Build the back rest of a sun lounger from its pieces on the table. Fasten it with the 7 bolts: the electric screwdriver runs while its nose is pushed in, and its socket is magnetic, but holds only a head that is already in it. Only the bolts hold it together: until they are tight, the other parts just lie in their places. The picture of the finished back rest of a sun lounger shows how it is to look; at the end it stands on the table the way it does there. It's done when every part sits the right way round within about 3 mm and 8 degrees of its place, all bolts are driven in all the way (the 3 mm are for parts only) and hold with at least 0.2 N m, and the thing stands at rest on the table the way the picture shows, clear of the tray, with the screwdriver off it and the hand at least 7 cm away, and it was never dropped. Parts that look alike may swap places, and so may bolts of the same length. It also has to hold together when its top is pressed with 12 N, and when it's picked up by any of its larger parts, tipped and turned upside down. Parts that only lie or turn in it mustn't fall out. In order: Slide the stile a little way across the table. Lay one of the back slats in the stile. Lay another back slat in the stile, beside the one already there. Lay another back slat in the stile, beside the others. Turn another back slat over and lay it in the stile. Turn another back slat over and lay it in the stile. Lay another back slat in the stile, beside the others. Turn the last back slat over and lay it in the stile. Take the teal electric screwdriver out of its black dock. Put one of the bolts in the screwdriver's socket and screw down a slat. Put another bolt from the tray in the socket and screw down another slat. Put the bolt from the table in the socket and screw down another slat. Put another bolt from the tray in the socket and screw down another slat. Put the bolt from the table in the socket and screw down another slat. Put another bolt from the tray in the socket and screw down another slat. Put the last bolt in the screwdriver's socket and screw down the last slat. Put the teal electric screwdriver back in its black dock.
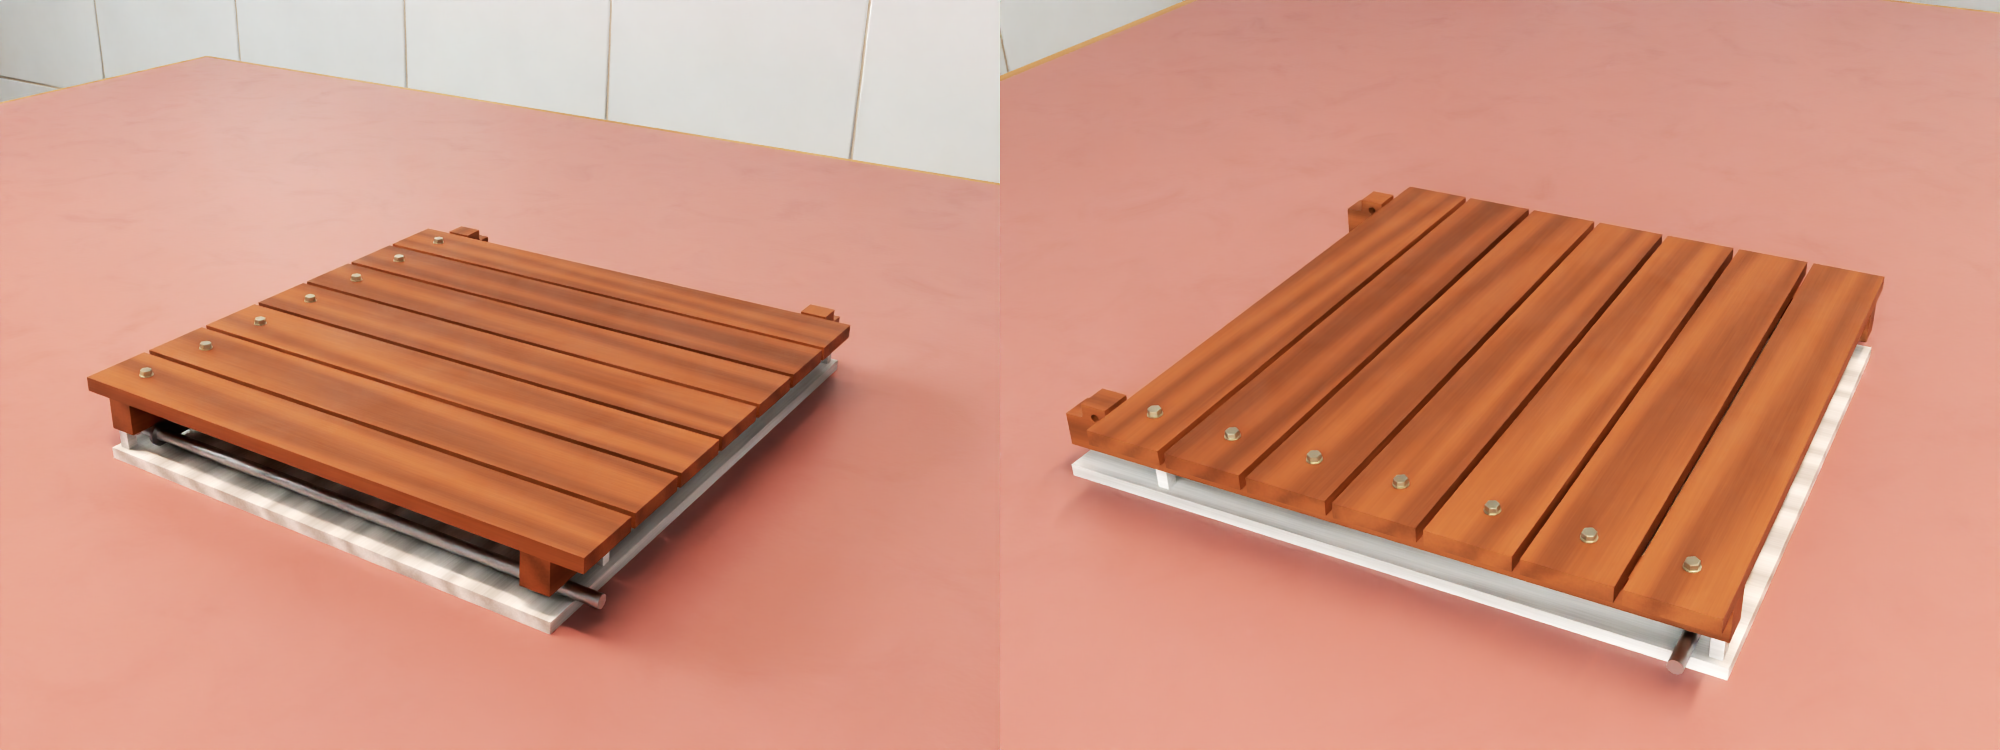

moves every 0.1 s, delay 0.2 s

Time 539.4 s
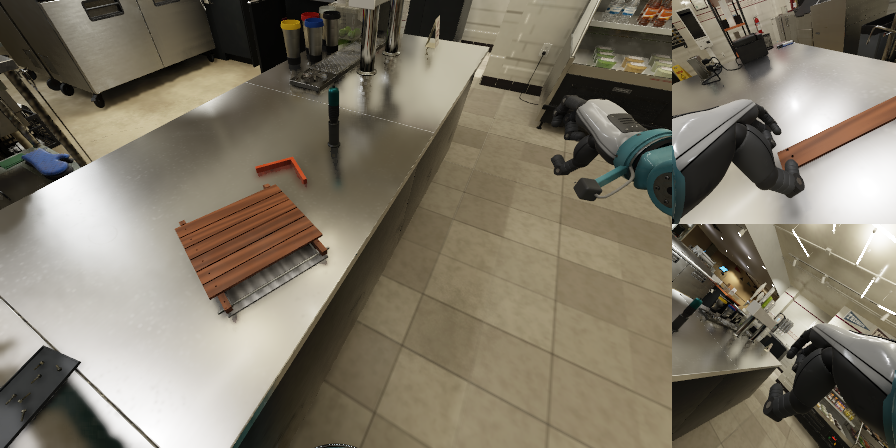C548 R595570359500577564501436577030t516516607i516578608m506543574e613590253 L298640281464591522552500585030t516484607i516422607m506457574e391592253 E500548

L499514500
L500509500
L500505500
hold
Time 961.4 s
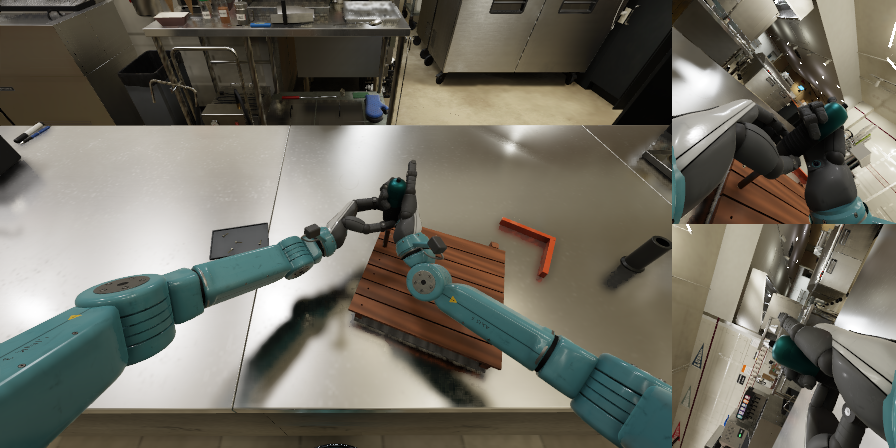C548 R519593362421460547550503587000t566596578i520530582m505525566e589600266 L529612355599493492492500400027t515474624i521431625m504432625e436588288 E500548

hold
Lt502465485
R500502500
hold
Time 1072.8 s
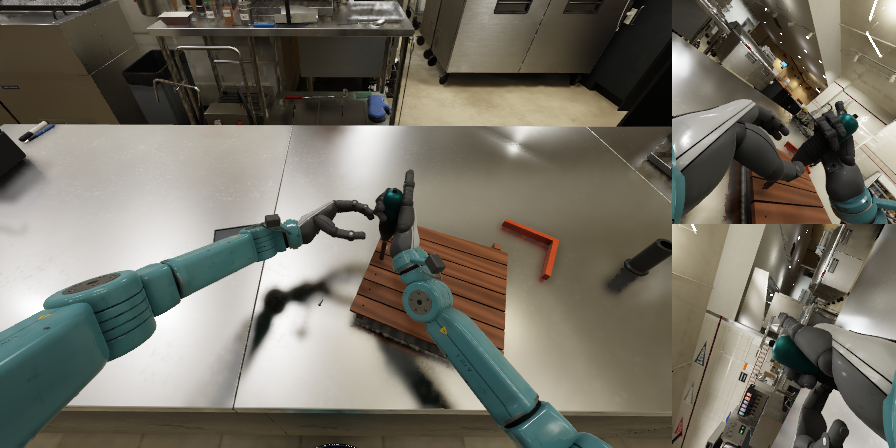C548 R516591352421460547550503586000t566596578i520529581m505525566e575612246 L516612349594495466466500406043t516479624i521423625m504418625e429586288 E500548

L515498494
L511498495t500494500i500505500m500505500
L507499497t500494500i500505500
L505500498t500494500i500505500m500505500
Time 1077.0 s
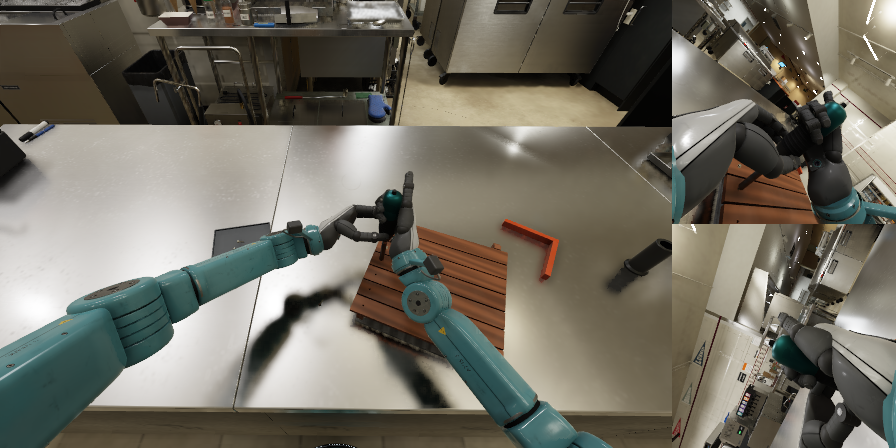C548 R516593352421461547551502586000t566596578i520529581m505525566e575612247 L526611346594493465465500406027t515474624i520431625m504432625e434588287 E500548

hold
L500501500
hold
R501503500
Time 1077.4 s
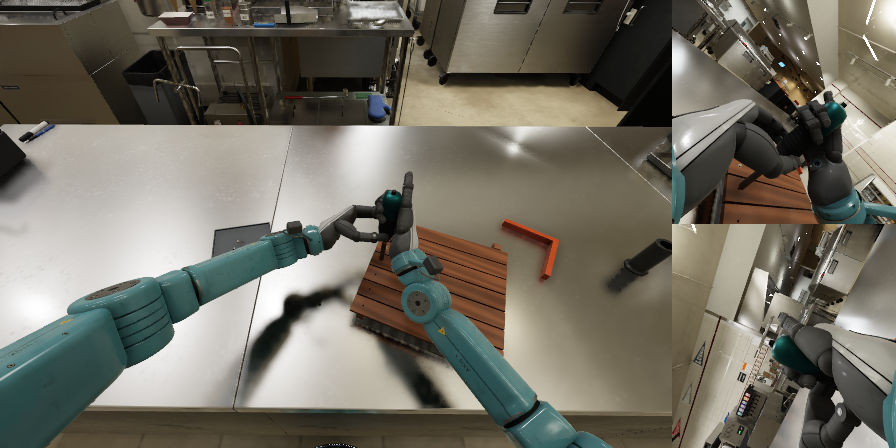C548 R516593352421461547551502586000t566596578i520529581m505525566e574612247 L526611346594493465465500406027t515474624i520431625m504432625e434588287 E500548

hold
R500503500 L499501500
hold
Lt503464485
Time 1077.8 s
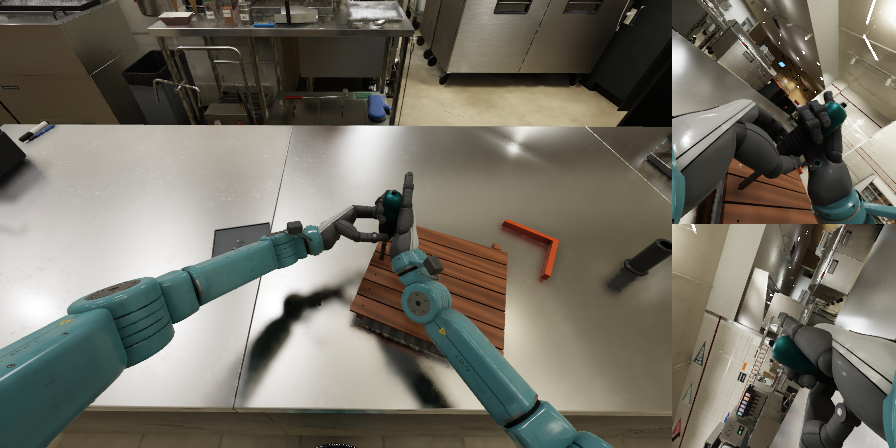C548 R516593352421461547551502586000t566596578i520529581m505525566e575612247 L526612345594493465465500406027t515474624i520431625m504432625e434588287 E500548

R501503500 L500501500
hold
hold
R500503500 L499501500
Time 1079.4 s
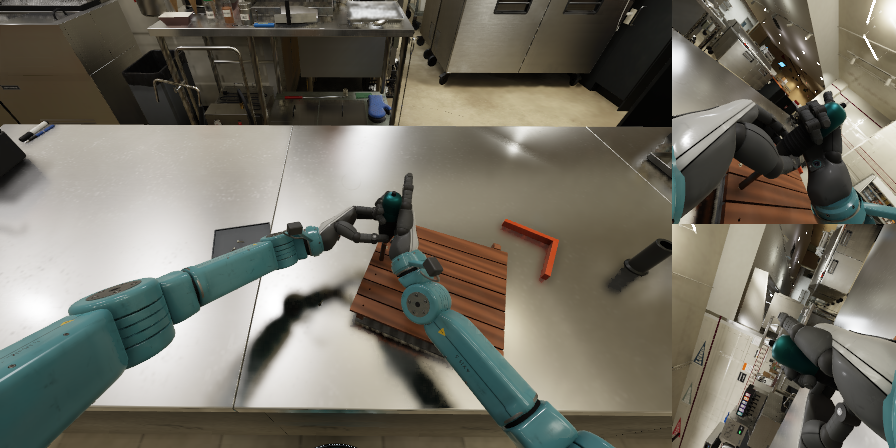C548 R516594352421461547551502586000t566596578i520529581m505525566e575612247 L526612345594493465465500406027t515474624i520431625m503432625e435589287 E500548

hold
hold
R500504500
hold
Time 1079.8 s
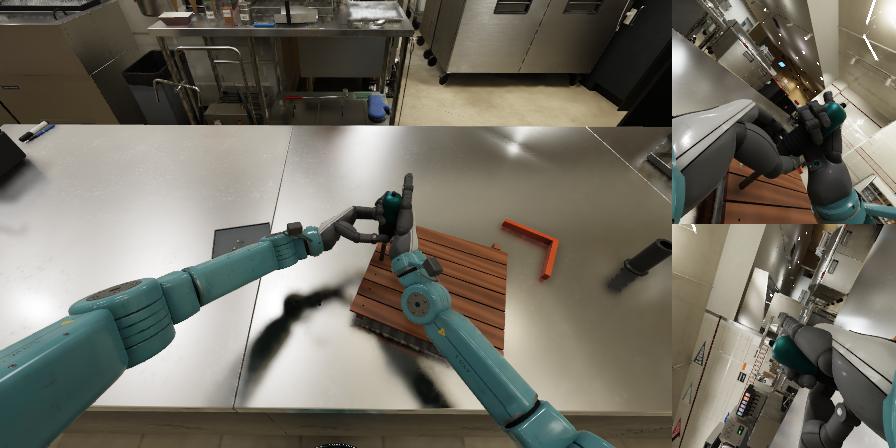C548 R516594352421461547551502586000t566596578i520529581m505525566e575612247 L526612345594493465465500406027t515474624i520430625m503432625e435589287 E500548

R501503500
hold
hold
L500501501
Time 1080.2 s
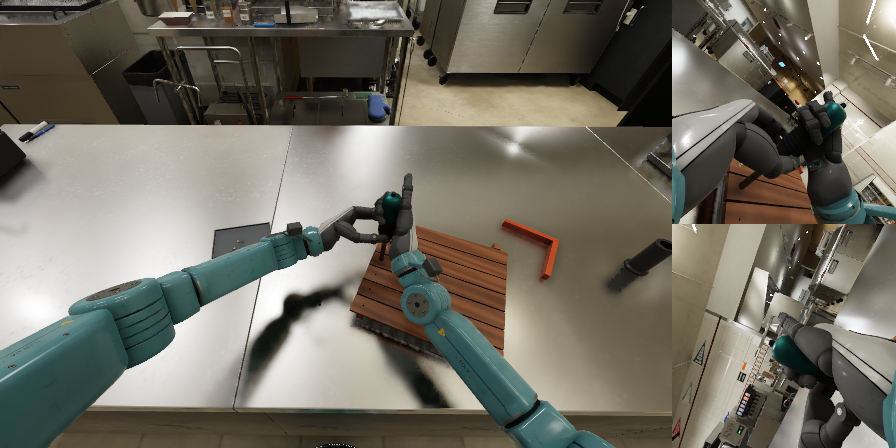C548 R516594352421461547551502586000t566596578i520529581m505525566e575612247 L526612345594493465465500406027t515474624i520431625m503432625e435589287 E500548

hold
R500503501
hold
R500503500
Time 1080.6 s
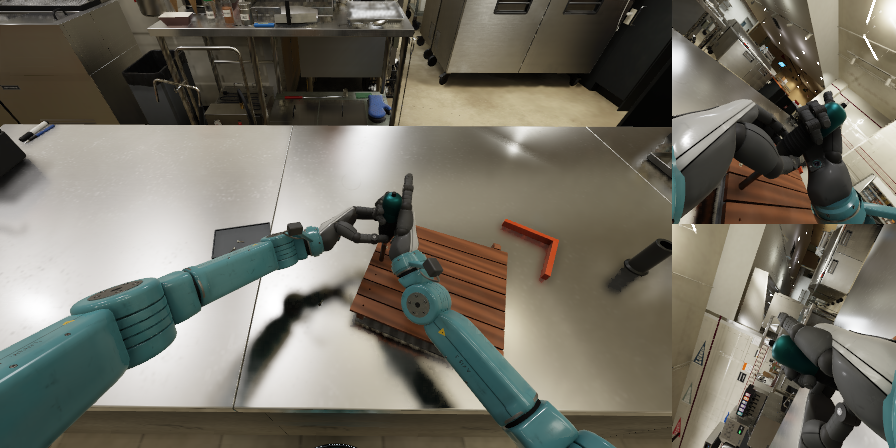C548 R516594352421461547551502586000t566596578i520529581m505525566e575612247 L526612345594493465465500406027t515474624i520431625m503433625e435589287 E500548

hold
hold
hold
hold
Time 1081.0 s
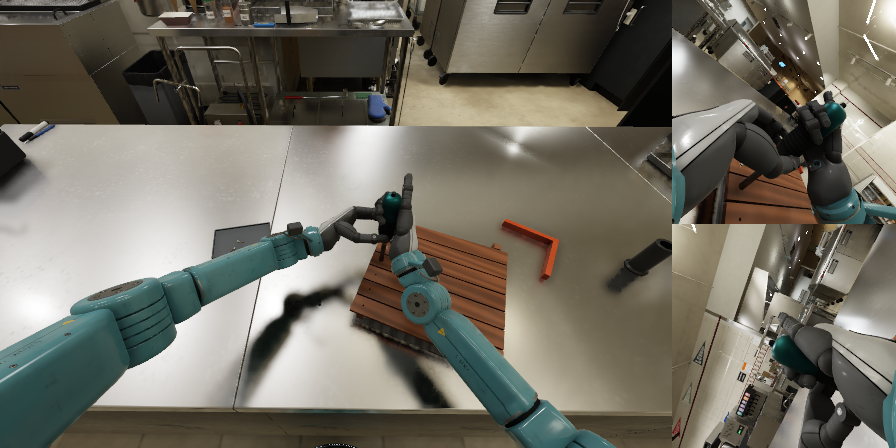C548 R516594352421461547551502586000t566596578i520529581m505525566e575612247 L526612346594493465465500406027t515474624i520431625m503433625e435589287 E500548

hold
Re515494510
hold
hold
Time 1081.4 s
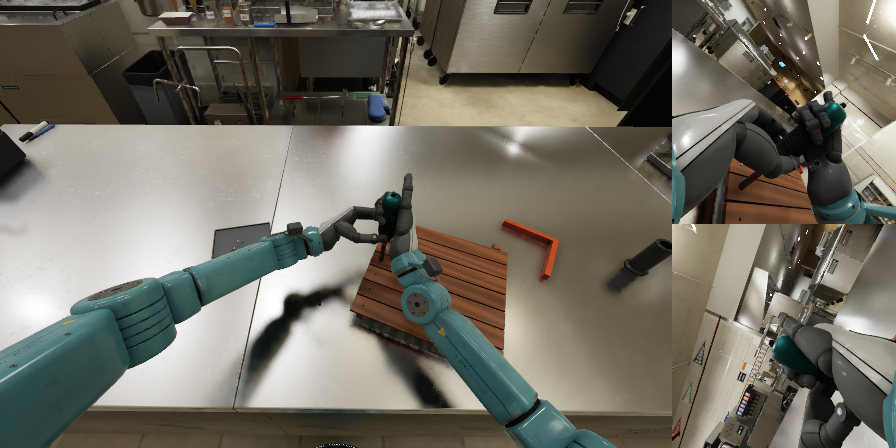C548 R516594352421461547551502586000t566596578i520529581m505525566e575612247 L526612346594493465465500406027t515474624i520431625m503433625e435589287 E500548

L499501500
hold
hold
R501503500
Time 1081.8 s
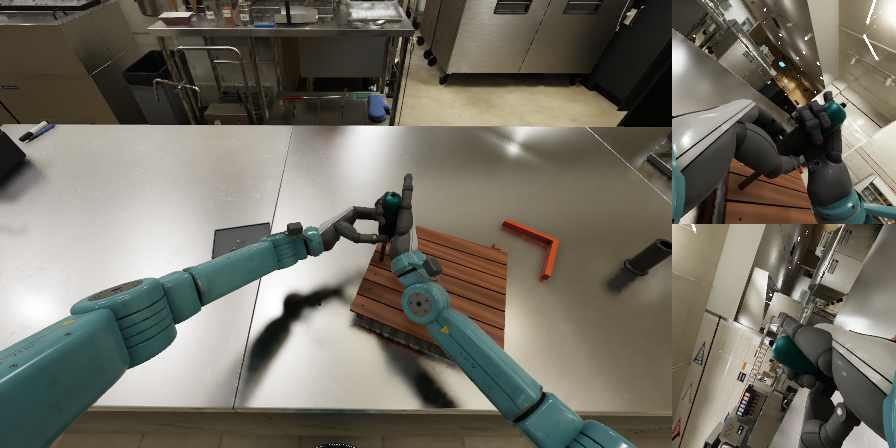C548 R516594352421461547551502586000t566596578i520529581m505525566e579611249 L526612346594493465465500406027t515474624i520431625m503433625e435589287 E500548

hold
Ri501500488 L499501500t503464485
hold
hold
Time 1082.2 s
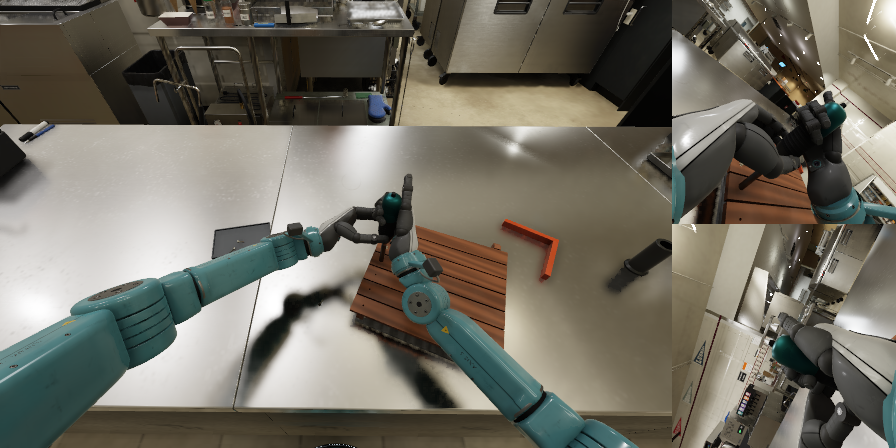C548 R516594352421461547550502586000t566596578i520529581m505525566e579611249 L526613345594493466465500406027t515474624i520431625m503433625e435589287 E500548

R501503500 L499501500
hold
L499502500
hold
R501503500 L499501500
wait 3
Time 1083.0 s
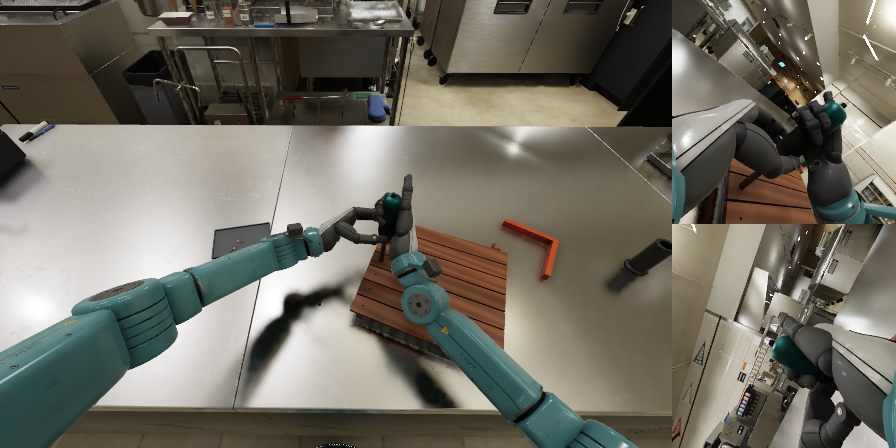C548 R516594352421461547551502586000t566596578i520529581m505525566e579611249 L526613345594493465465500406027t515474624i520431625m503433625e435589287 E500548

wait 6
R501502500 L499500500
R500500500 L499499500t502468488i500524492m501512496
R500498500 L499497500t501485496i501511497m501506498
R501497500 L499496500t500501500i500499500m500500499
L500497499m500499500
L500497499t500501500i499499500m500499500
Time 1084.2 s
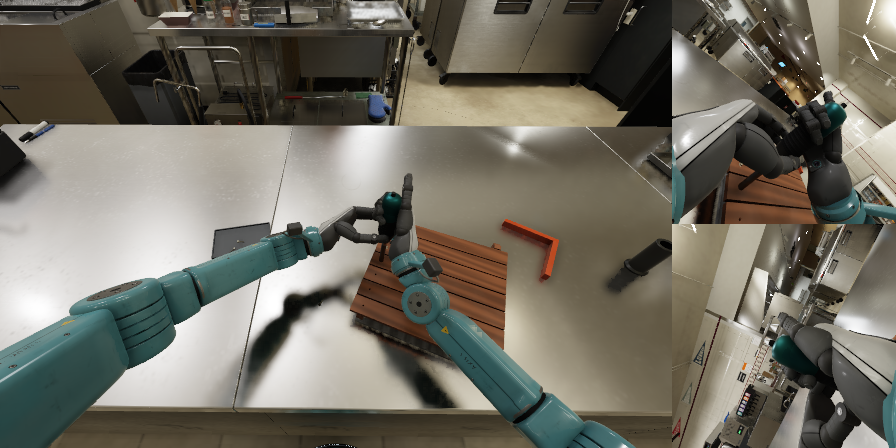C548 R516594352421461547551502586000t566596578i520529581m505525566e578611249 L526612345594493465465500406028t515474624i520431625m503432625e435589287 E500548

R500498500 Lt500502500i500499500m500499500
R500498500500499500500 Lt501504500i500497500m500497500
R499498500500498500500 L495499501t501510500i501491500m500491500
R499499499500496499500 L489500504t501512500i501487500m501485500
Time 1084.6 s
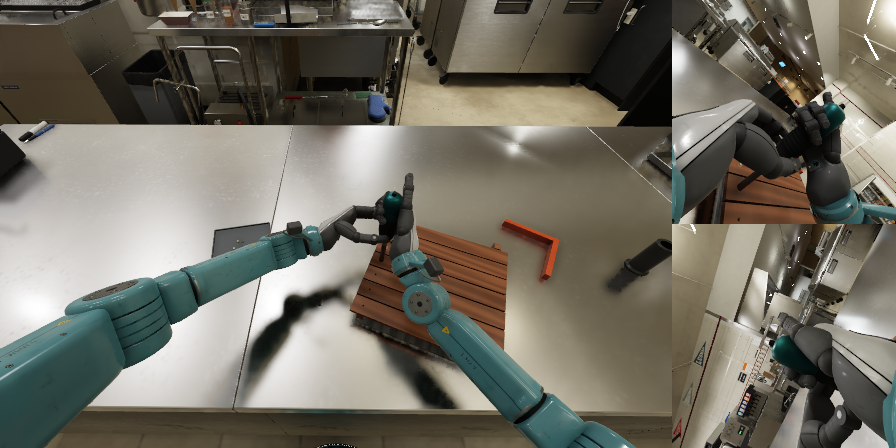C548 R516593352421460547551503586000t566596578i520529581m505525566e578611249 L526611345594493465465500406033t514477624i519428626m503429625e434589286 E500548

R499498499500496499500 L481501507t500509500i501492500m501490500
R499498499500496499500 L475502509t500504500i501498500m501497500
R499497499500496499500 L473502510i501502500
R499497500500497499500 L474501509
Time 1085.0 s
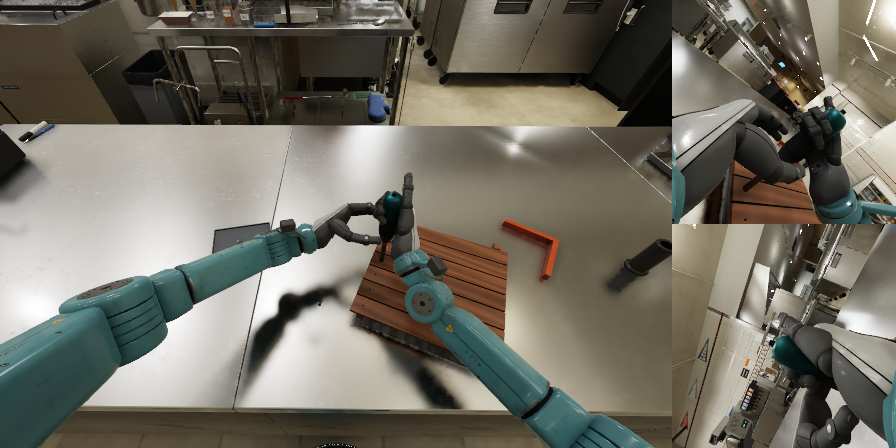C548 R516593351419460544547502588000t566596578i520529581m505525566e582609251 L521611347594493465465500406057t515488624i520416626m504416625e432588287 E500548

R499498500499498499500 L479501507
R499499500 L484502506
R499498500 L491501504
R500498500500502500500 L496501502
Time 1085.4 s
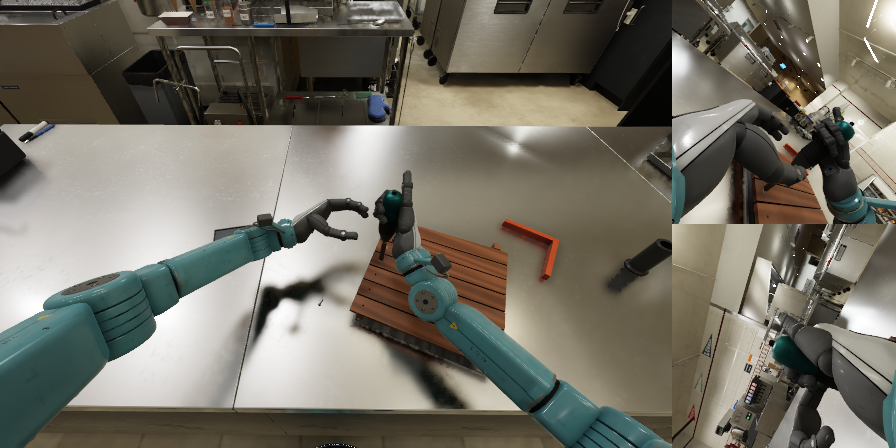C548 R515593351418460540543502590000t566596578i520529581m505525566e584608252 L512612350594493466465500406056t515489624i521418626m504417626e429586288 E500548

R500498501500503500500 L499500500
R500498501
R501498500500502499500
hold
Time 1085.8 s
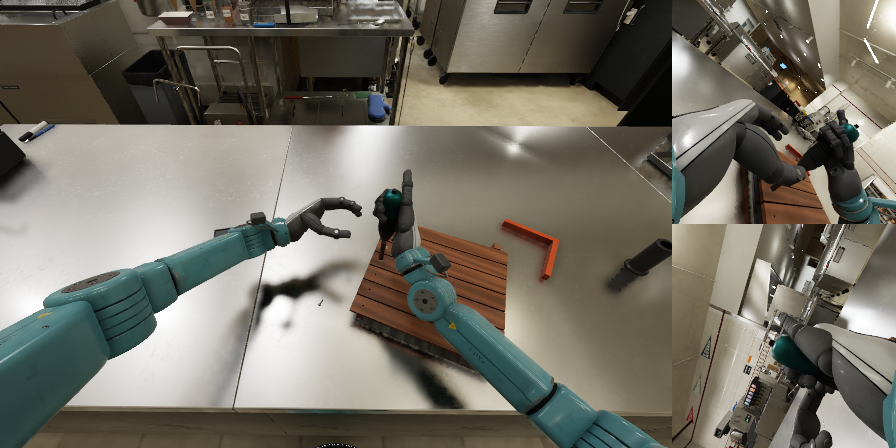C548 R515592351418460541544502590000t566596578i520529581m505525566e582609251 L508612352594493465465500406056t515489624i521418626m504417626e429586288 E500548

hold
hold
hold
hold
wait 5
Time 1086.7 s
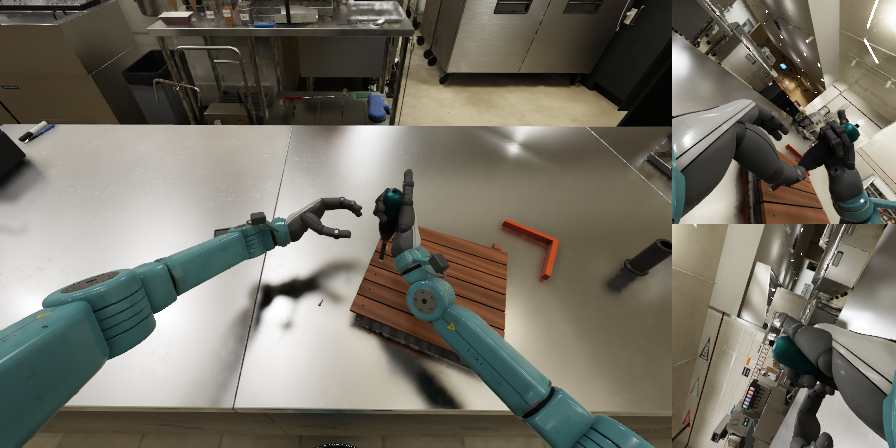C548 R516591351419460543546502589000t566596578i520529581m505525566e581610250 L508612352594493465465500406056t515489624i521418626m504417626e429586288 E500548

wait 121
Lt500502500i499497500m500504499
Lt500508501i497490501m500520490
Lt500517500i495482500m501534471
Lt500519498i495484498m502531457
Lt501515498i497488497m502517466
hold
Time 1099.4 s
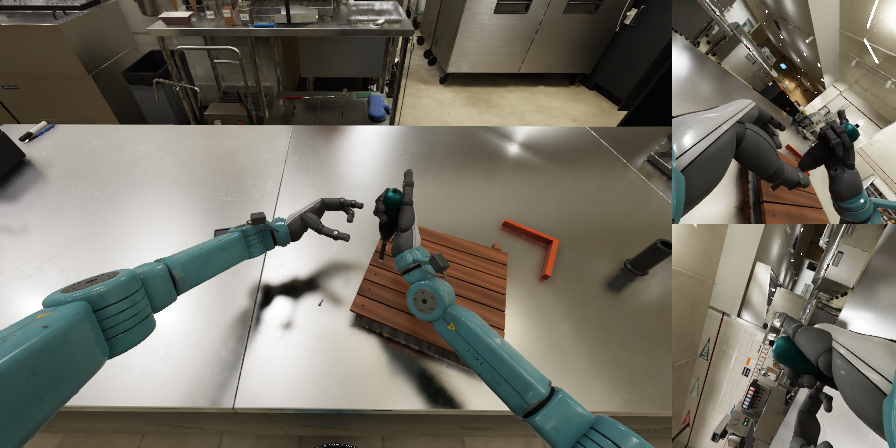C548 R516591351419460543546502589000t566596578i520529581m505525566e581610250 L508612352594493465465500406062t515501625i517402626m505447605e429586288 E500548

Lt500503499m500502493
Lm500500495
hold
hold
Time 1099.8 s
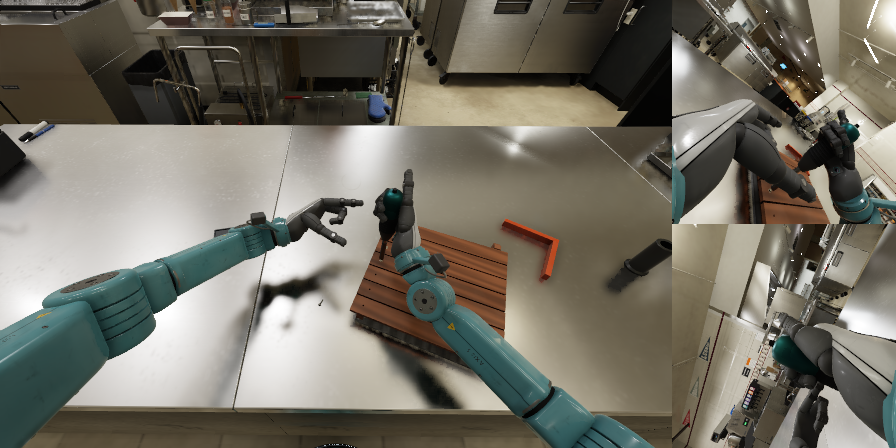C548 R516591351419460543546502589000t566596578i520529581m505525566e581610250 L508612352594493465465500406071t515512623i516394624m506457577e429586288 E500548

Lm500500499
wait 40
R500498501 L500499500t500489502i500505502
R500496500 L499496499502502501500t500484502i499510502
R501492500 L498490498504504502500t500484496i500511501
R503487499 L497483497507507502500t500488491i500512498
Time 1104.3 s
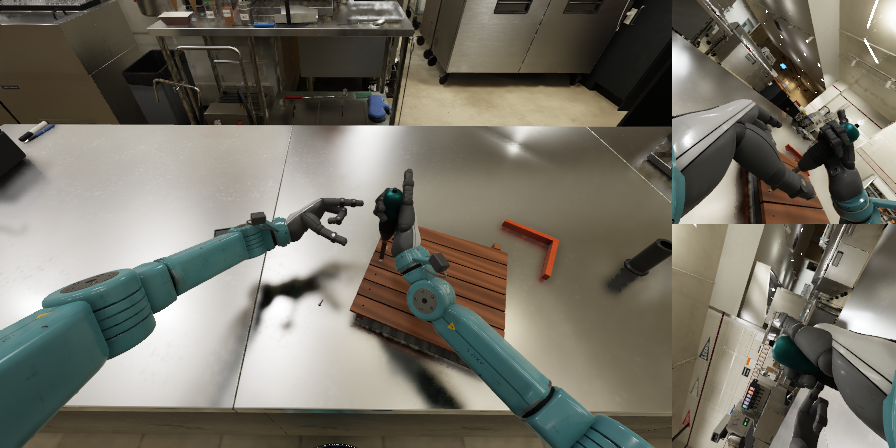C548 R516591351419460543546502589000t566596578i520529581m505525566e581610250 L508612352594493465465500406069t515510623i516395624m506457574e429586288 E500548

R507481497 L497478496510509503500t501488484i500511492
R514475494 L496474495513511504500t501490487i500512485
R521473491500501500500 L496473493514513505500t501488491i501511485
R528472490500502500500 L496475493514513505500t501489496i501510490
